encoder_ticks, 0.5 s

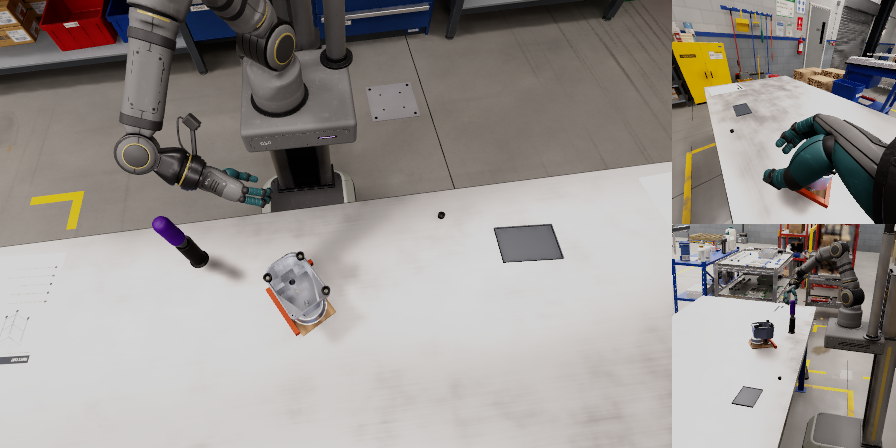R joints 42 22 12 109 46 78 -74, 389 -30 266, -42 53 -74, 80 61 -1, 32, tips 12 17 105, 20 61 105, 5 62 105. Torso joints 581. Base. Camera 801 108 870, -46 0 -89, 9 100 -4
2527,2295,2186,3289,2574,2936,1203,32,12,17,105,20,61,105,5,62,105,581,0,0,2048

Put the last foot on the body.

2368,2193,2309,3387,2585,2780,1184,32,13,16,105,20,61,106,5,62,105,581,0,0,2048
